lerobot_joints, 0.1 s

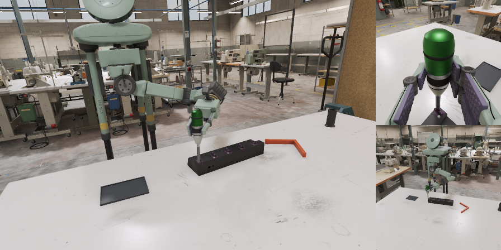R joints -86 73 77 100 58 48 48, 801 144 179, 67 -68 -30, -71 -70 1, 37. Torso joints 610. Base. Camera 1391 -131 429, -87 36 -34, 40 92 -6
{"j1.pos": -85.6, "j2.pos": 72.6, "j3.pos": 77.2, "j4.pos": 100.1, "j5.pos": 57.8, "j6.pos": 47.6, "j7.pos": 48.0, "grip.pos": 31, "t1.pos": 610.4, "forward.pos": 0.0, "left.pos": 0.0, "turn_left.pos": 0.0}

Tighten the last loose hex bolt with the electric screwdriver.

{"j1.pos": -85.5, "j2.pos": 72.6, "j3.pos": 77.4, "j4.pos": 100.0, "j5.pos": 57.9, "j6.pos": 47.8, "j7.pos": 48.1, "grip.pos": 17, "t1.pos": 610.3, "forward.pos": 0.2, "left.pos": 0.1, "turn_left.pos": 0.0}
